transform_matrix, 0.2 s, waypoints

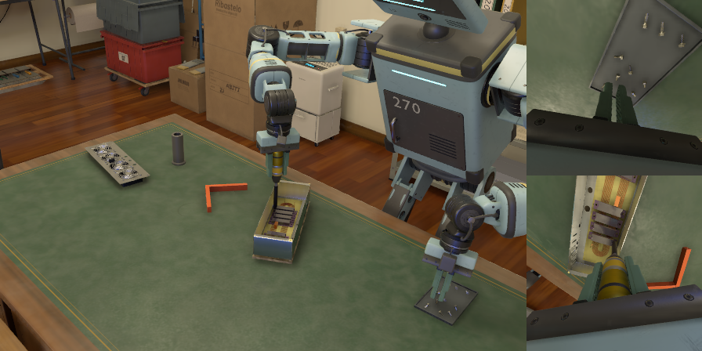R 503 -205 146, 0 0 -100, 89 -46 0, 33. L 510 334 36, 25 1 -97, -31 95 -7, 8. Base. Camera 1550 775 918, -62 -62 -48, -71 70 2
right matrix: 0.460 0.888 0.000 0.503 0.888 -0.460 -0.004 -0.205 -0.004 0.002 -1.000 0.146; gripper: 0.033
left matrix: -0.917 -0.308 0.254 0.510 -0.315 0.949 0.013 0.334 -0.245 -0.068 -0.967 0.036; gripper: 0.008
base: 0.000 0.000 0.000

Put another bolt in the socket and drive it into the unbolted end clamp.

right matrix: 0.461 0.887 0.002 0.503 0.887 -0.461 -0.004 -0.205 -0.003 0.004 -1.000 0.166; gripper: 0.000
left matrix: -0.922 -0.310 0.230 0.509 -0.316 0.949 0.011 0.334 -0.222 -0.063 -0.973 0.024; gripper: 0.018
